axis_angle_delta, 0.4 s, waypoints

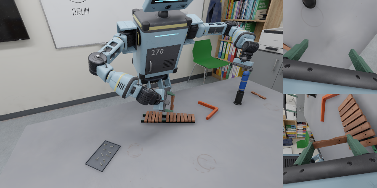R 453 -120 107, -20 83 -52, 53 -36 -77, 85. L 367 444 128, -1 -23 -97, -93 -35 9, 110. Base. Camera 1098 -487 585, -84 25 -49, 32 95 -7

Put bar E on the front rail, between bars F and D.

right position: 0.0 -2.4 -1.4; rotation: -0.82 -0.40 0.41 30.9; gripper: 7.6
left position: 6.1 6.2 -2.1; rotation: 0.49 -0.14 -0.86 15.0
base: 0.0 0.0 0.0
